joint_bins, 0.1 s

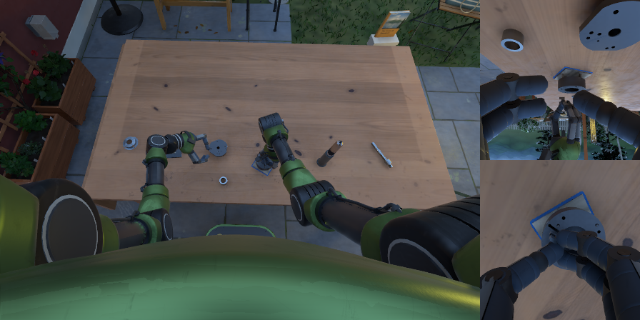R joints -17 14 59 -7 -108 -21, 455 -106 90, 1 13 -99, 81 58 8, 0, tips 0 -5 143, 12 5 145, -12 4 144. L joints 15 1 69 64 -58 139, 473 152 121, -9 -68 -73, 98 -18 5, 22, tips 0 20 129, 12 -19 130, -12 -18 131. Torso joints 825. Base. Camera 90 3 1045, 36 1 -93, 3 -100 0

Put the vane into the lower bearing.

131 128 127 131 131 124 0 128 128 128 128 128 128 128 128 128 128 128 128 128 128 128 43 128 128 128 128 128 128 128 128 128 128 128 128 128
